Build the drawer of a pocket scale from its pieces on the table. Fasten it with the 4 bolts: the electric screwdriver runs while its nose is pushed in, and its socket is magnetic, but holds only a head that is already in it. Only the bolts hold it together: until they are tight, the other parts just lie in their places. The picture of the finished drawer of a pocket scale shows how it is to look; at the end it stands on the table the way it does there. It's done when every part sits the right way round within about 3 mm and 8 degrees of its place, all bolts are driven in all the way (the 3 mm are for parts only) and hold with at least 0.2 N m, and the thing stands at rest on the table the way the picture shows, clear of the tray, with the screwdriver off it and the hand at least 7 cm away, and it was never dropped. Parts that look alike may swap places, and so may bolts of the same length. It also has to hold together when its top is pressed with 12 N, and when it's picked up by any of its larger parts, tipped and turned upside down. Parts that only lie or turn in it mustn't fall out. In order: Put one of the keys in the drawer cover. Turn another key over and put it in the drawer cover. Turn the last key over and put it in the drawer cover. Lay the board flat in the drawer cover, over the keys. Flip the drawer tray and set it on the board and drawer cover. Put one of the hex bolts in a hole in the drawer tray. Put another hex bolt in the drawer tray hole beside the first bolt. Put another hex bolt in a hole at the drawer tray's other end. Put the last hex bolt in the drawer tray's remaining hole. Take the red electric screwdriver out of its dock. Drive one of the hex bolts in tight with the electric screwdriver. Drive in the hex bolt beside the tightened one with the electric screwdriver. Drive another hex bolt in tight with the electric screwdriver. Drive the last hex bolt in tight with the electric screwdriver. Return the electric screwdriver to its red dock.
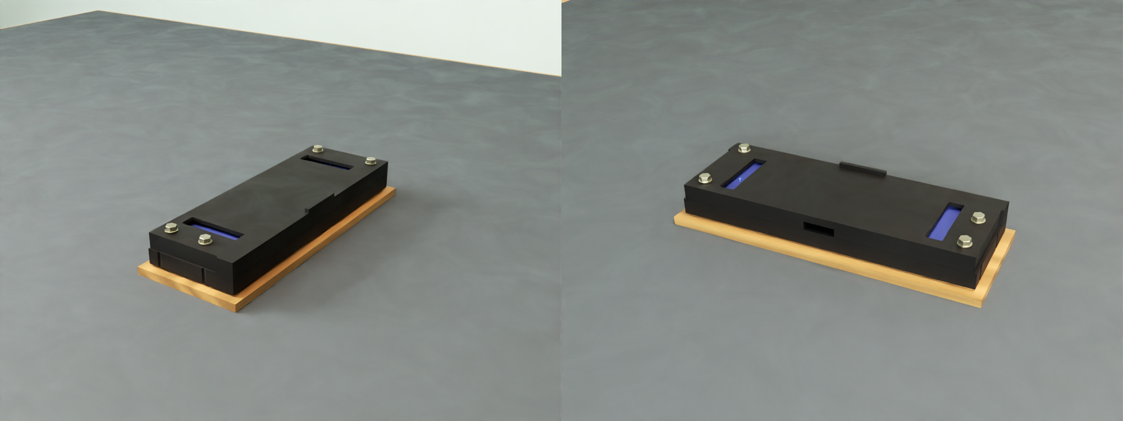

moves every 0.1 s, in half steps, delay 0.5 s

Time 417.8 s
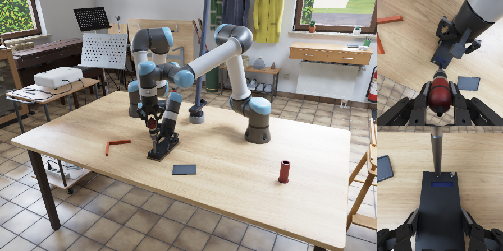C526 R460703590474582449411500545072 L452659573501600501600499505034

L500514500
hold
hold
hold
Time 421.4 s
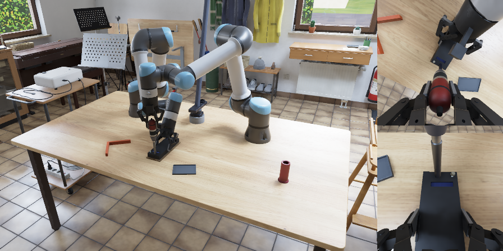C526 R460703590474582449411500545072 L452661573501600501600499506034

hold
hold
hold
hold
hold
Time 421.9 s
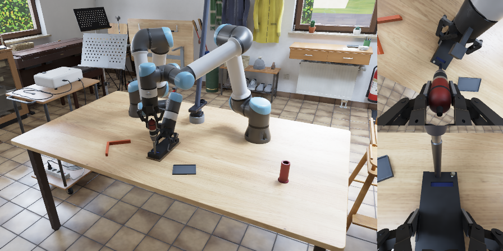C526 R460703590474582449411500545072 L452661573501600501600499506034

hold
hold
hold
hold
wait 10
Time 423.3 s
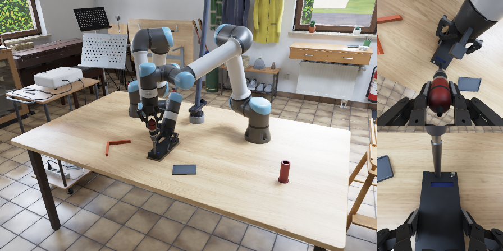C526 R460703590474582449411500545072 L452661573501600501600499505034

hold
hold
hold
hold
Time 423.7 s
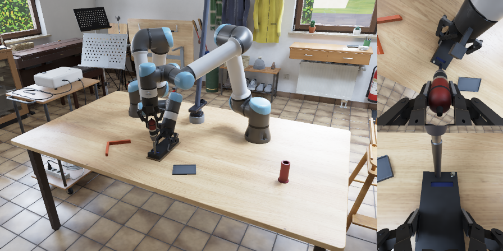C526 R460703590474582449411500545072 L452661573501600501600499505034

hold
hold
hold
hold
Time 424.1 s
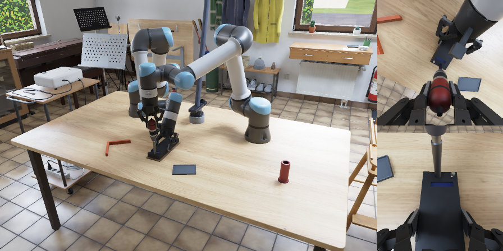C526 R460703590474582449411500545072 L452661573501600501600499505034

hold
hold
hold
hold
hold
hold
hold
hold
hold
L500514500
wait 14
L500510500
L500506500
L500498500
L500488500
L500480500
L497472499498504501500
L491468500498508501500
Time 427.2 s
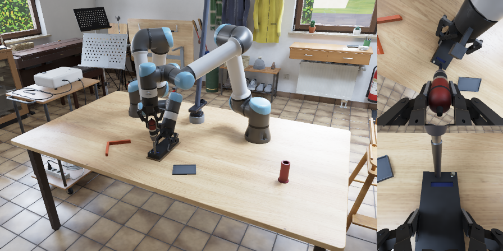C526 R460703590474582449411500545072 L452661573500600501600499505034

L488472504500514500500
L483470507500520500500
L481472508500522500500
L480476506499522498500
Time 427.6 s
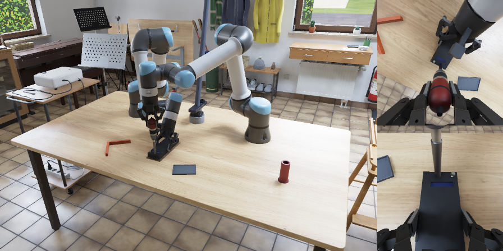C526 R460702590474582449411500545072 L452657573500600500600500505034

L485482506499520498500
L488488504500514500500
L493492504500508500500
hold
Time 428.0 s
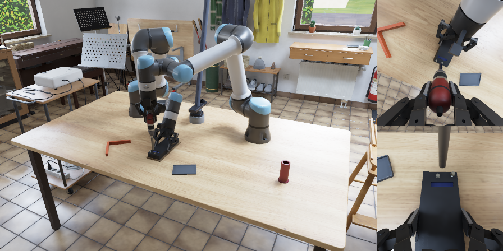C526 R460702590474582449411500545072 L449651574500600500600500493034

hold
hold
hold
hold
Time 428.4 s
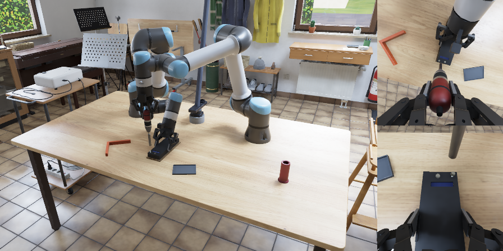C526 R460702590474582449411500545072 L446648575500600499598499480034

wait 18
L498502501
L497510504
L498522508
L498530510
L497526506
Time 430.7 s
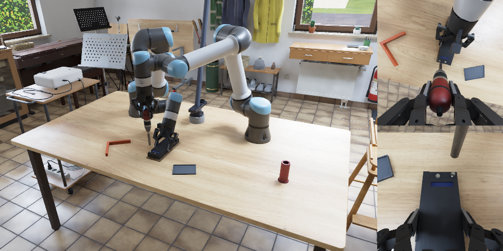C526 R460702590474582449411500545072 L446648575501600499598499480034

L497518504
L498508501
L500502500
hold
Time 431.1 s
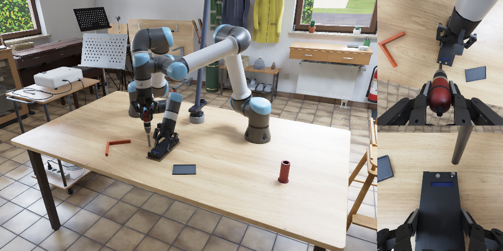C526 R460703590474582449411500545072 L446653576501600499598499480034

hold
hold
hold
L500500500
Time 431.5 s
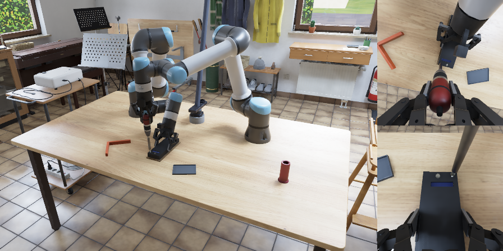C526 R460702590474582449411500545072 L445655577501600499598499480034

L500504500
L500510500
L500512500
L500512500
L500512500
L500514500
hold
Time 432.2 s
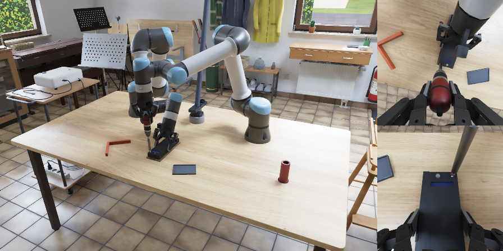C526 R460703590474582449411500545072 L445657577501600499598499480034

L500510500
L500512500
L500510500
L500512500
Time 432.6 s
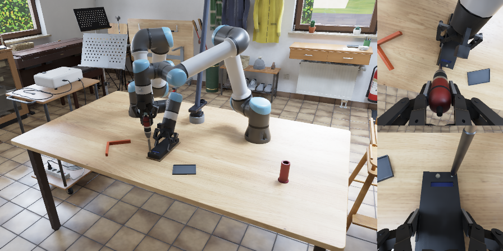C526 R460703590474582449411500545072 L445658577501600499598498480034

hold
L500512500
hold
L500514500
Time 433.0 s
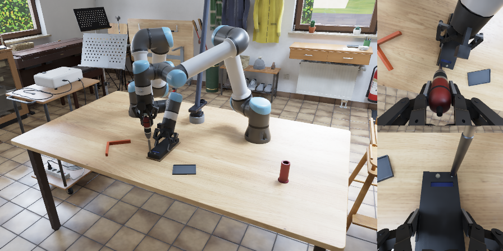C526 R460703590474582449411500545072 L445659577501600500598499480034

hold
hold
hold
hold
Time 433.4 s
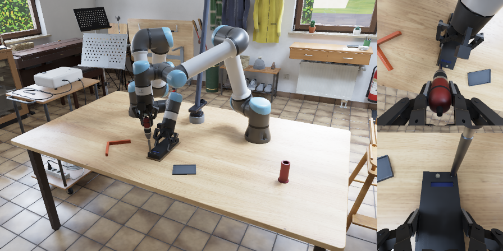C526 R460703590474582449411500545072 L445659577501600500598499480034

hold
hold
hold
hold
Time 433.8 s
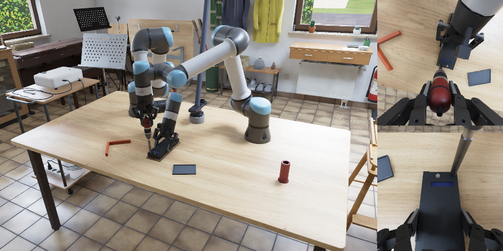C526 R460703590474582449411500545072 L445659577501600500598499480034

L500512500
L498514501
hold
hold
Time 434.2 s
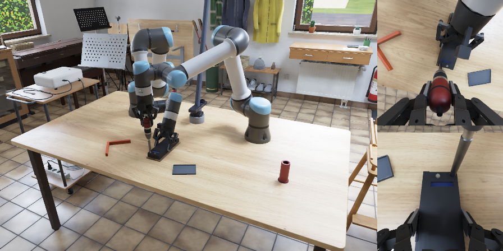C526 R460703590474582449411500545072 L445660577501600500598499480034

L500514500
hold
hold
L500514500
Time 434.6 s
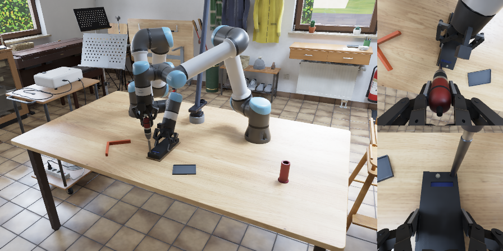C526 R460703590474582449411500545072 L445660577502600500598498480034

hold
L500514500
hold
hold
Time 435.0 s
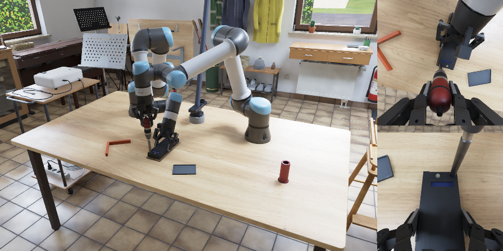C526 R460703590474582449411500545072 L445660577502600500598498480034

L500514500
hold
L500514500
hold
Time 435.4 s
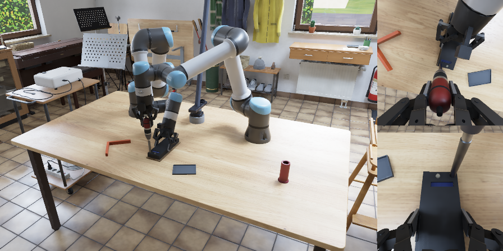C526 R460703590474582449411500545072 L445660577502600500598498480034

hold
L500514500
hold
L500514500
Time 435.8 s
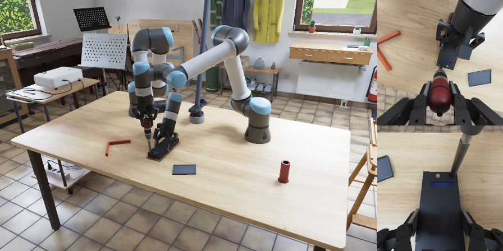C526 R460703590474582449411500545072 L445660577502600500598498480034

hold
hold
hold
hold
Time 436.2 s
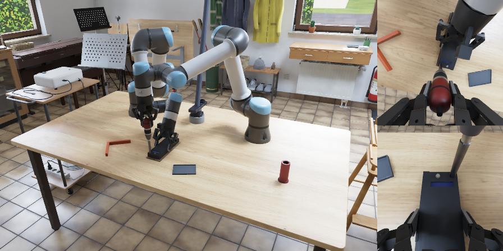C526 R460703590474582449411500545072 L445661577502600500598498480034

hold
hold
hold
hold
